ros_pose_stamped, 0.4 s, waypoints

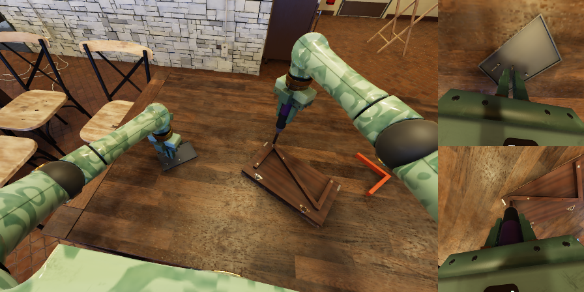R 609 -130 971, 0 0 -100, -71 -71 0, 33. L 510 272 791, 0 0 -100, -21 -98 0, 9. Base. Camera 131 12 1394, 60 10 -79, 16 -99 0
right_pose: {position: {x: 0.6093, y: -0.1302, z: 0.9714}, orientation: {x: 0.924, y: -0.383, z: 0.000, w: 0.000}}
right_gripper: {position: 0.0328}
left_pose: {position: {x: 0.5102, y: 0.2724, z: 0.7914}, orientation: {x: -0.995, y: 0.103, z: 0.001, w: 0.002}}
left_gripper: {position: 0.0092}
base: {forward: 0.0000, left: 0.0000, turn_left: 0.000}

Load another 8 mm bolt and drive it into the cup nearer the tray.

right_pose: {position: {x: 0.6088, y: -0.1304, z: 0.9698}, orientation: {x: 0.924, y: -0.383, z: 0.000, w: 0.000}}
right_gripper: {position: 0.0228}
left_pose: {position: {x: 0.5100, y: 0.2723, z: 0.7914}, orientation: {x: -0.995, y: 0.103, z: 0.000, w: 0.002}}
left_gripper: {position: 0.0096}
base: {forward: 0.0000, left: 0.0001, turn_left: 0.000}
